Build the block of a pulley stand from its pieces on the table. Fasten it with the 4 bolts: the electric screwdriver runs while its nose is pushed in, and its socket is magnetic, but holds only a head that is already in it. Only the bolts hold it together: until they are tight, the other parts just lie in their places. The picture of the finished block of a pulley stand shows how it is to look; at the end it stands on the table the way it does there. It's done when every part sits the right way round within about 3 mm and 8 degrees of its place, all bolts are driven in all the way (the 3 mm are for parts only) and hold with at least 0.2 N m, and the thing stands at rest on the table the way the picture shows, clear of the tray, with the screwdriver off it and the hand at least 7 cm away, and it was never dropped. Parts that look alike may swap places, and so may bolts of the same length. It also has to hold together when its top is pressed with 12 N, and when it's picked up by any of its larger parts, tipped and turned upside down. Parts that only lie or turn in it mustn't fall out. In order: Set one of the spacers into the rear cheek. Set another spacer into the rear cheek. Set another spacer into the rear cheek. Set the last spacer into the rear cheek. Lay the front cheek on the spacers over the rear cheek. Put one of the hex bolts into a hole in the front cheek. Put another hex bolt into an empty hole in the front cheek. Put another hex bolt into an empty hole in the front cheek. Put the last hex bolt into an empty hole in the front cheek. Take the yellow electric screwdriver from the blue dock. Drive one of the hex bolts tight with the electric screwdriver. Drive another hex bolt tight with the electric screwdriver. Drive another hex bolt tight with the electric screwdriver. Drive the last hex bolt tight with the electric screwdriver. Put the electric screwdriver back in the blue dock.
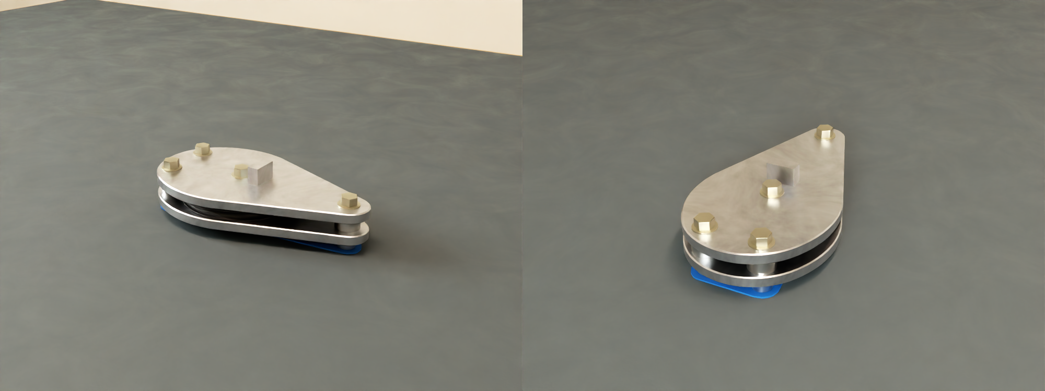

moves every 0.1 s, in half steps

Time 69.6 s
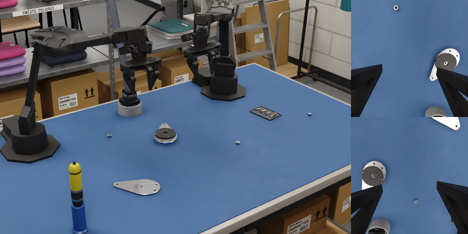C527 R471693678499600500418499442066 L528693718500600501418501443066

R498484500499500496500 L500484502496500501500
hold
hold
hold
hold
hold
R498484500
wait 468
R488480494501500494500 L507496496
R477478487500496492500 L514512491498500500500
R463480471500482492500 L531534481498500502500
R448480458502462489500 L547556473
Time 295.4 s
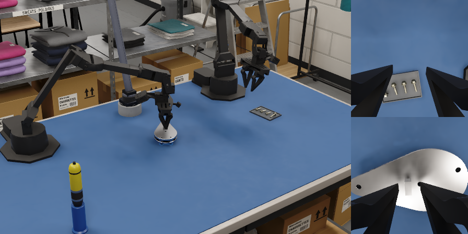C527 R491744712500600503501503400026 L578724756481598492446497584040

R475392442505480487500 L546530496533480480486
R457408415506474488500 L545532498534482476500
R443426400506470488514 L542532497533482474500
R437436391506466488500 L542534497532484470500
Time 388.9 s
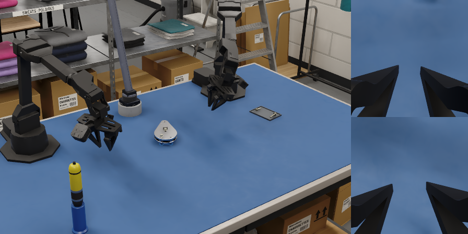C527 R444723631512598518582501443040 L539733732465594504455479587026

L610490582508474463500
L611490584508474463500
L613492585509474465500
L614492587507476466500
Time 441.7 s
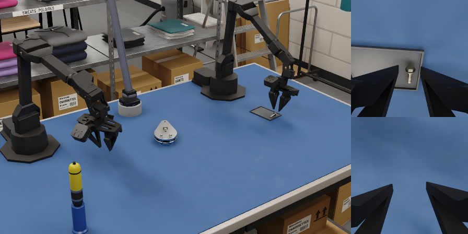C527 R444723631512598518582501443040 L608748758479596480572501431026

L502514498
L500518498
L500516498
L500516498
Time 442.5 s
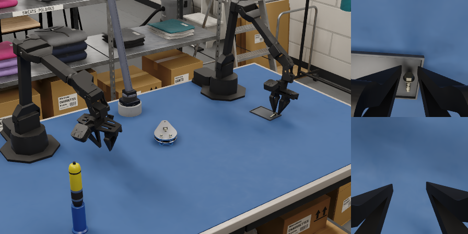C527 R444723631512598518582501443040 L609752757480596480572501431019

hold
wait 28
L500502498500500500481
hold
hold
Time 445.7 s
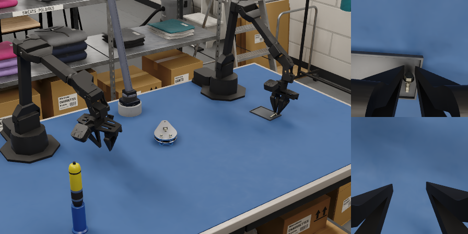C527 R444723631512598518582501443040 L609752757480596480573500431011

hold
hold
hold
hold
hold
hold
L498502500
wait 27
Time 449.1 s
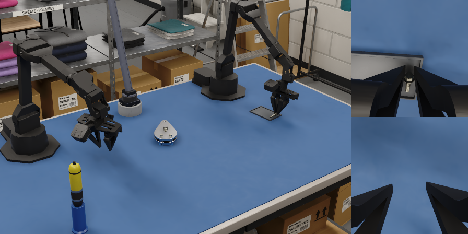C527 R444723631512598518582501443040 L609752757480596480573500431010

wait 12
L502486498498500498500
L505460493495500495500
L499428488496506491500
L492398483503514485500
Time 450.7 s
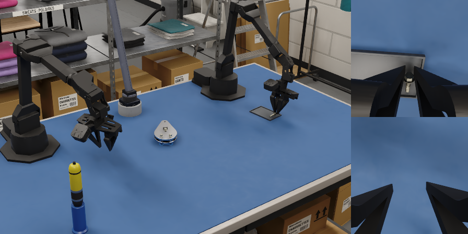C527 R444723631512598518582501443040 L609752757480596480573501431010

L470384476510526479500
L442388470519536475500
L417404467526546470500
L400422463529552465500
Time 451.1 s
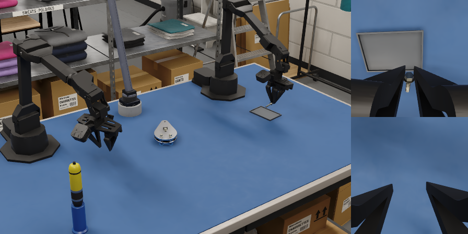C527 R444723631512598518582501443040 L601737755486599494561504421010

L393444462530556459500
L388460459527560455500
L390472459522560452500
L391478461516562451500
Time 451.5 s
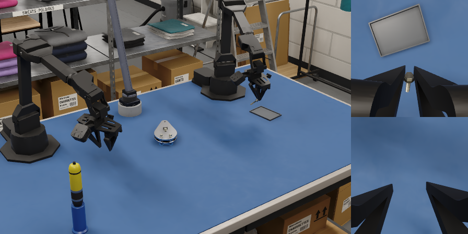C527 R444723631512598518582501443040 L586733750505599512540509409010

L394484466512562452500
L397488468508564451500
L399488469502564452500
L401488469498564453500
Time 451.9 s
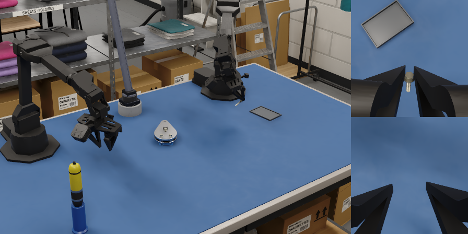C527 R444723631512598518582501443040 L568731745538592511507509401010

L404490472492566457500
L404492474488566457500
L404494474483568461500
L402496475480570466500
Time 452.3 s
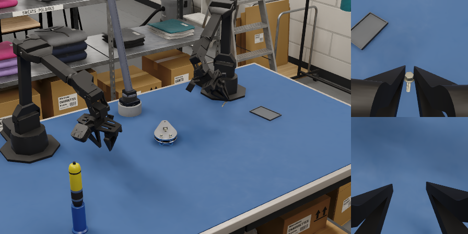C527 R444723631512598518582501443040 L553730741558581490474506404010

L404494474477570470500
L404492474474570475500
L406486476473570479500
L405482476469572482500
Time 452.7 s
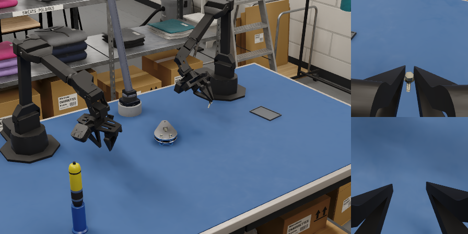C527 R444723631512598518582501443040 L539729737559569458442501419010

L405478476468572487500
L403474477469572490500
L402474475470574494500
L402478475473574498500
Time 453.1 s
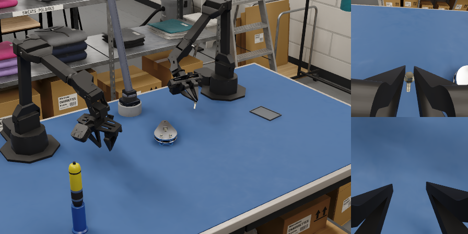C527 R444723631512598518582501443040 L525728734543556429415497447010

L400482473473576500500
L398488474475576499500
L398498474480574500500
L400512475484572500500
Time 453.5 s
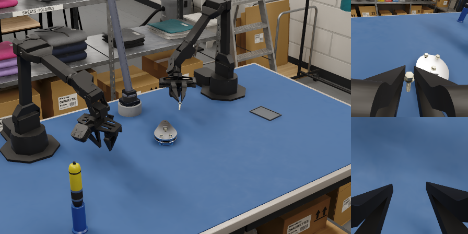C527 R444723631512598518582501443040 L509727729511546412401493484010

L415532478487562499500
L437546483491550498500
L459548491493534497500
L477540497
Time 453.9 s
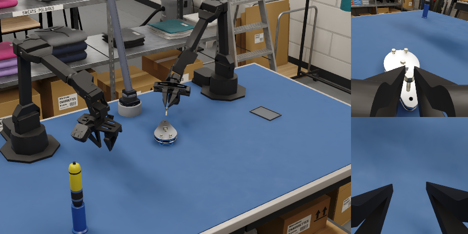C527 R444723631512598518582501443040 L498733726484540410401492514010

L488528501
L496514499498504498500
hold
hold
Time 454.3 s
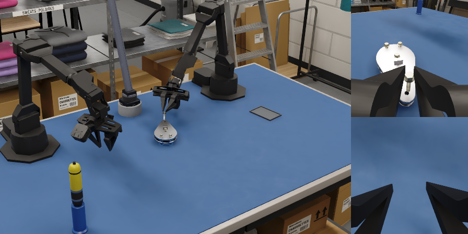C527 R444723631512598518582501443040 L496736726481540410402493518010

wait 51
L500494498
hold
hold
L500496498496500501500
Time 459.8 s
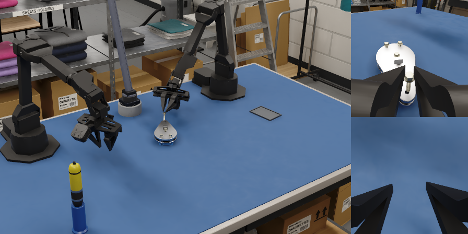C527 R444723631512598518582501443040 L496737726481540410402493518010

L502500500494500499500
L502504502493500497500
L502506502493500495500
L500506502493502495500
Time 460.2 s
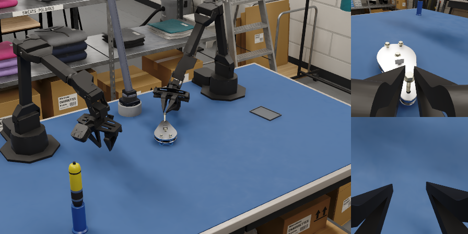C527 R444723631512598518582501443040 L497738726482538409402495518010

L498504502
hold
L498502500498500500500
hold
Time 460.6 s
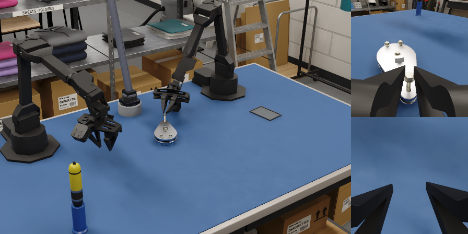C527 R444723631512598518582501443040 L497738726482537409402496518010

L500500498
hold
L499498494
L496496493496500501500
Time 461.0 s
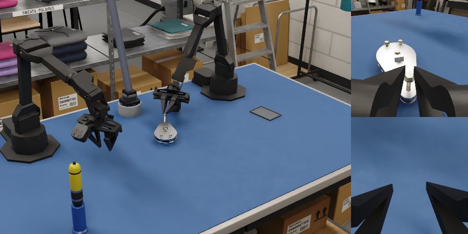C527 R444723631512598518582501443040 L497739726481537409402496519010

L492494493
L490494494
L493494497
L496496499
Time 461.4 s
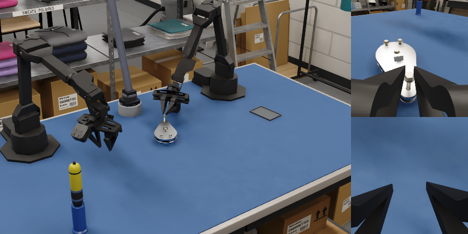C527 R444723631512598518582501443040 L496740726482537409402497518010

L500496498498500502500
hold
L502496498
hold
hold
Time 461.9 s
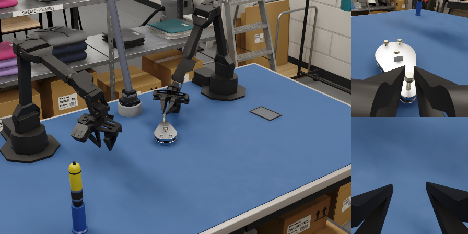C527 R444723631512598518582501443040 L496740726481536409402496519010

hold
hold
hold
hold
hold
hold
hold
hold
L502496498498498500500
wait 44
L497486497498500502500
L490470494497500505500
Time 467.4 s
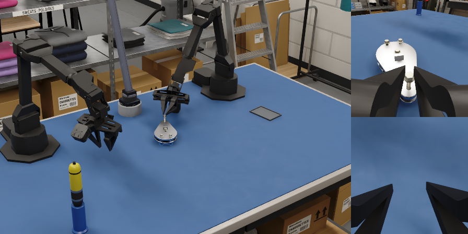C527 R444723631512598518582501443040 L497740726482536409402496518010

L488462492
L488462492
L490468492495500507500
L492480493497500505500
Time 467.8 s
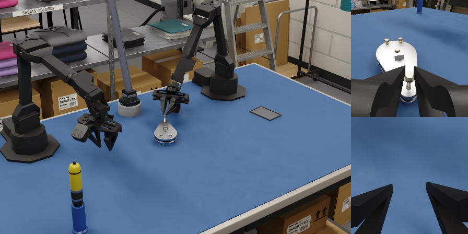C527 R444723631512598518582501443040 L496740726483538409402497518010

L495490495
L497500497498500502500
L500508498498500500500
L500512498
L500512498
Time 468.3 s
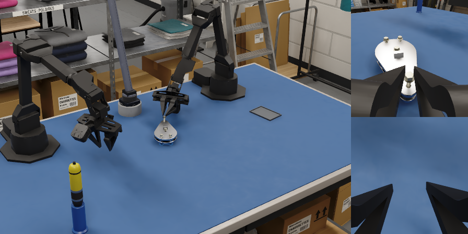C527 R444723631512598518582501443040 L496741726482538409402497518010

L500510500
L500508500
L500506500
hold
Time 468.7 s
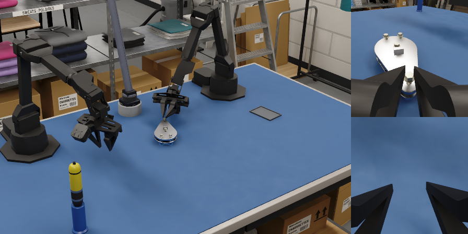C527 R444723631512598518582501443040 L496743726483538409402497518010

hold
hold
L500498500
hold
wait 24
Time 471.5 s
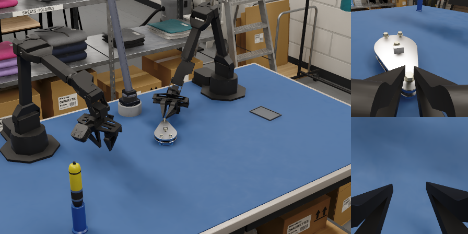C527 R444723631512598518582501443040 L496744726483538409402497518010

hold
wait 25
L498496500498500500514
L498496500498500500509
hold
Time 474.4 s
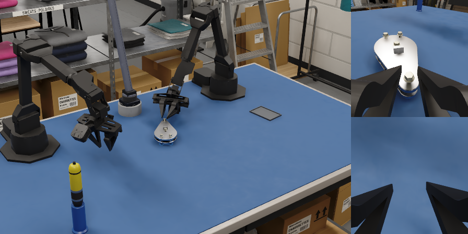C527 R444723631512598518582501443040 L496744726482538409402497518019

hold
hold
hold
hold
hold
hold
hold
hold
hold
hold
hold
hold
hold
hold
hold
hold
hold
hold
hold
hold
hold
hold
hold
hold
L500496498
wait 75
R501486496 L498490498
R499484486497502497500 L495472497497500505500
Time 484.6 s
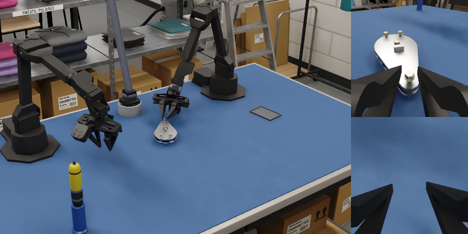C527 R444723631512598518582501443040 L496744727483538409402498518019

R494476473497508497500 L493452497493500506500
R485452450493526495500 L493432497490494500500
R478432431488546492500 L496414501488486490500
R473420418486566491500 L512416508488474474500
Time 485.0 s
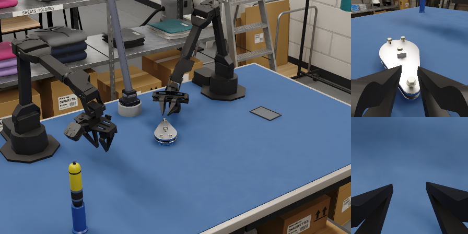C527 R441720624514598515572500431040 L497740727489538408401505514019

R471410414483576487500 L531424518491462459500
R471406414482582485500 L551446528501454449500
R472410418482582484522 L565464533510450443500
R472414422484582483500 L569474536522448444500
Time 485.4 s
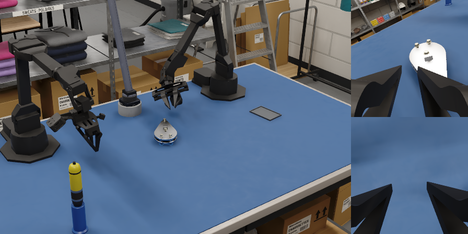C527 R437711611520598502535495407047 L506735731522538410407537492019

R473416424484582481500 L569482536531448444500
R473416426485582481500 L567484534542450450500
R475420426487582478500 L565482533552452456521
R475426424487582478500 L564474529558456467500
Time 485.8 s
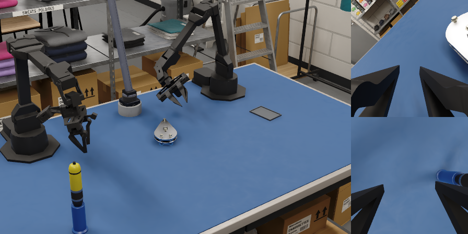C527 R433705600524596489490491401062 L517733737556545430426565483029

R474434422488582476500 L563470527564460475500
R476440419488582476500 L561468525569466487500
R477446415490580474500 L561464525571472498500
R480454408492580473500 L559462524572478511500
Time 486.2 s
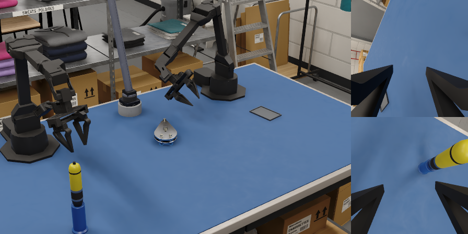C527 R430699590527593476451492413062 L526732741571557459437578499040

R481470404492576471500 L559460524573484523500
R485494407494572473500 L561462523569492534500
R493516415494564473500 L564462523565500545500
R503532432495554477500 L566464522557508555500
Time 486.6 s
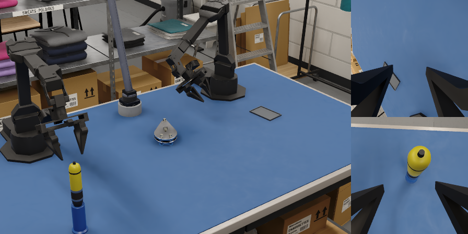C527 R427699577527589464420500441062 L536730746565576493429564528040

R513538448494542481500 L568464520549514563500
R513538466495526489500 L568466522536524570500
R512532479 L573468523524530572500
R510518488 L575468522510536574500
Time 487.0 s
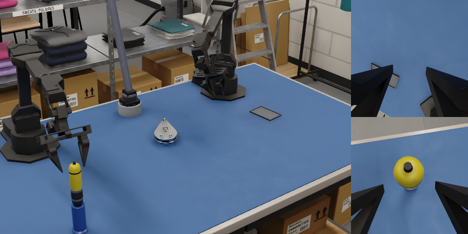C527 R429705570527586457410506457062 L548727750532594512419521555040

L579468521498540572500
L584468520483544569500
L588468519469546564500
L592466518459546554500
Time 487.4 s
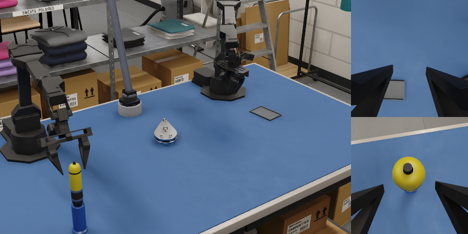C527 R429706569526586457410506457062 L559725753500600507432495573040

L590466519454540543500
L578466518461528527500
L560470513471514515500
L537474508
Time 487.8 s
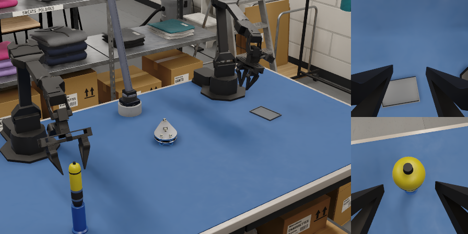C527 R429706569526586457410506457062 L572721756480597489449499586040

hold
hold
hold
L500486500
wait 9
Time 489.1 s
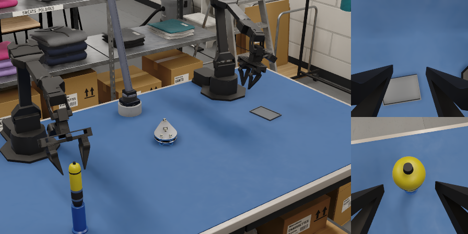C527 R429706569526586457410506457062 L574721756479597488449500586040

hold
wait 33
R503492497
R505498493
R505504487495500497500
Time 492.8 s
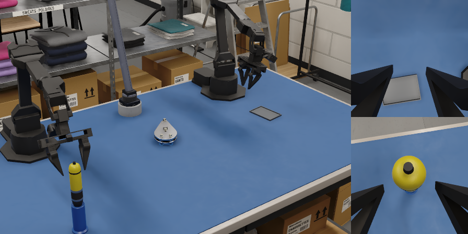C527 R429707569526586457410506457062 L574721756479597488449500586040

R507514478495502497500
R510522471
R508528472
R508522474
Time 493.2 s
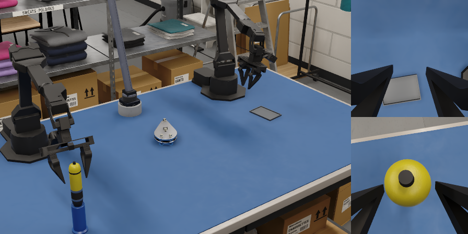C527 R431713566526586457410506457062 L574721756479597488449500586040

R509510475
R508502480495502497460
R507494484495502497460
R503488487495500497460
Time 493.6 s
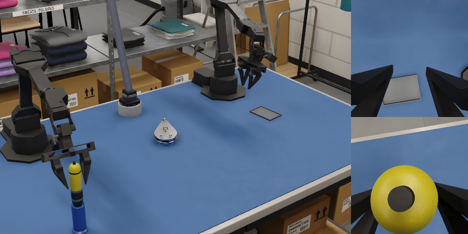C527 R431715565526586457410506458045 L574721756479597488449500586040

R504484489495500497460
R502484491495500497460
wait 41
R501468494493500497500
R499432496488500494500
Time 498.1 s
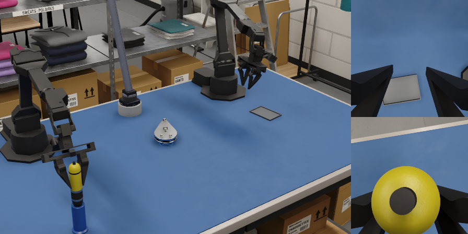C527 R432715564526586457410506457034 L574721756479597488449500586040

R498396498486500493500
R496372499
R496350499486500493500
R497330503486500493500
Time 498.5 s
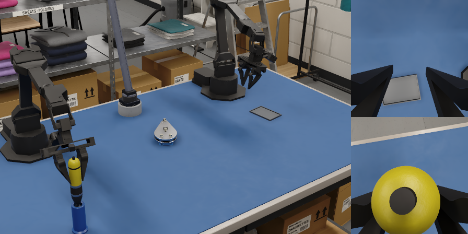C527 R432711564526587458410506457034 L574721756479597488449500586040

R500320508486498493500
R503320522486494493500
R512334544484490491500
R527362576484484491500
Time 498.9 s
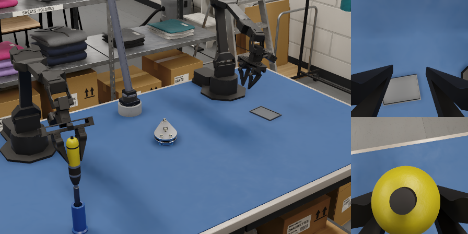C527 R432694565527587458411506456033 L574721756479597488449500586040

R542388607483480489500
R551416630486476491500
R552444642490474492500
R552458642490472492500
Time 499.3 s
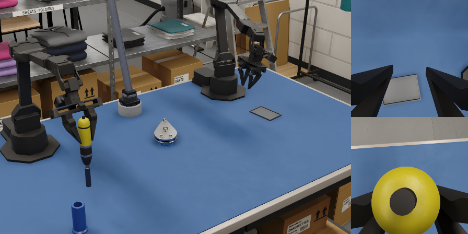C527 R439687581532586460416506446034 L574721756479597488449500586040

R552464640490470492500
R551464638490468492500
R549466639490466492500
R551468638492466490500
